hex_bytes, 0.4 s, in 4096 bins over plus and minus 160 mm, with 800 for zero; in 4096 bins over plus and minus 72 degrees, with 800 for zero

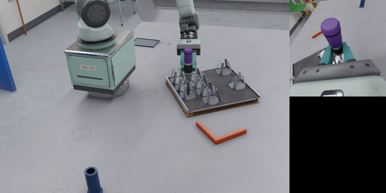R 125 655 1262, -11 50 -86, -99 -1 12, 33. Camera 812, -4 52 85, 100 7 0

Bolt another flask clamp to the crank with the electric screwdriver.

7F98237DA800800800FFF
